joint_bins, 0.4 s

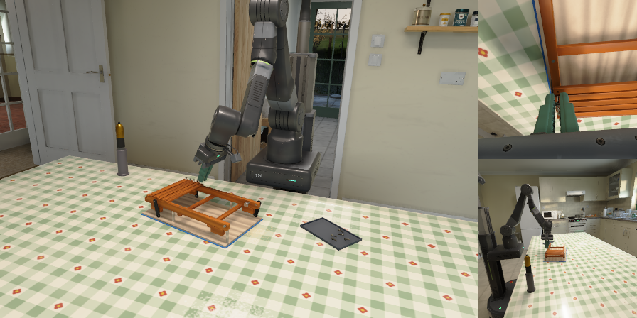R joints 7 40 110 -38 41 128, 434 -187 94, -12 -39 -91, 97 -24 -2, 6. Torso joints 432. Base. Camera 1383 274 504, -90 -32 -31, -34 94 3

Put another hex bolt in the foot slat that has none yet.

126 129 128 128 128 130 0 128 128 128 128
